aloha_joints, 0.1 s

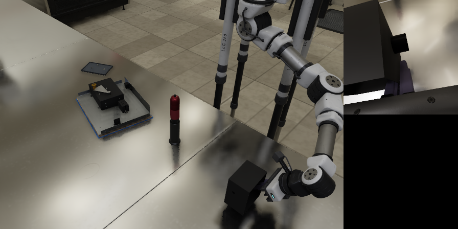R joints -75 72 92 67 63 95 108, 683 242 60, -12 -70 -71, -99 16 0, 1. Torso joints 673. Base. Camera 1323 340 856, -64 -42 -64, -55 83 0
[-1.315, 1.261, 1.609, 1.173, 1.098, 1.658, 1.878, 0.01, 0.673, 0.000, 0.000, 0.000]

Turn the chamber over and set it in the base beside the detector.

[-1.320, 1.265, 1.602, 1.180, 1.090, 1.663, 1.876, 0.00, 0.673, 0.000, 0.000, 0.000]
